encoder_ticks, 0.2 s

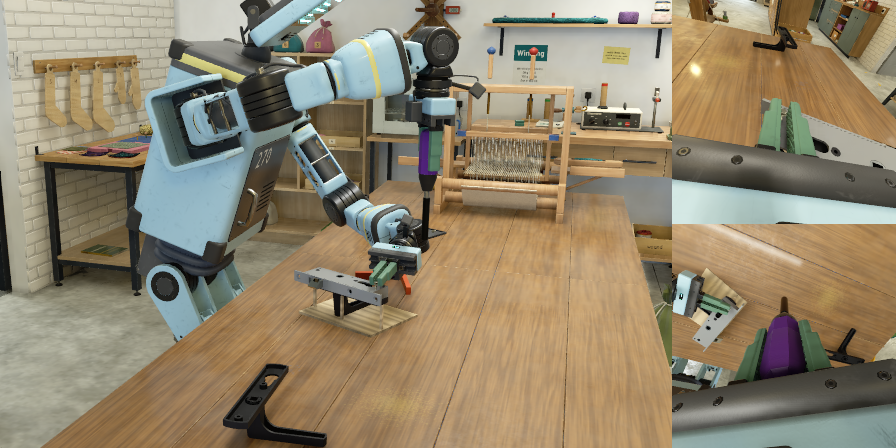R joints 125 49 -88 81 -81 106 3, 532 -349 403, 0 0 -100, 50 -86 0, 34. L joints 52 -2 -51 68 -82 57 -80, 412 -198 119, -22 -95 -22, -98 22 0, 8. Torso joints 470. Base. Camera 706 -1750 637, -24 94 -24, 97 24 1
3467,2607,1051,2968,1123,3259,2082,34,2634,2026,1466,2819,1115,2694,1141,8,470,0,0,2048

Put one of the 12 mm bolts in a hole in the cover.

3468,2607,1051,2967,1123,3260,2082,0,2631,2024,1466,2812,1117,2694,1132,0,471,0,0,2048
